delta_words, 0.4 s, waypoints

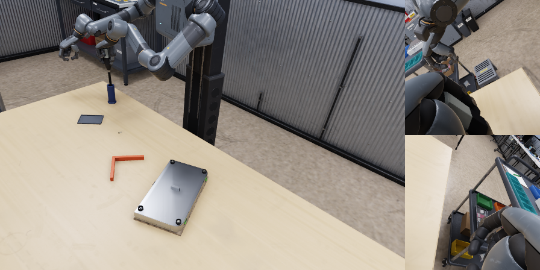R -669 664 1565, 0 100 0, -91 0 -42, 2, tips 18 33 107, 25 60 109, 6 44 75, -13 40 67. L -433 612 1465, 4 100 -1, 88 -4 -48, 25, tips 16 -28 123, 26 -71 125, 6 -69 124, -14 -42 56. Base. Camera 848, 5 57 82, 100 -9 0

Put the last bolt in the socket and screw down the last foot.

R right 0 close 1t500500500i500500500m500500500r500500500 L up 35 tipaway 0 close 15t505466485i499518495m500517494r500500500 B500500500
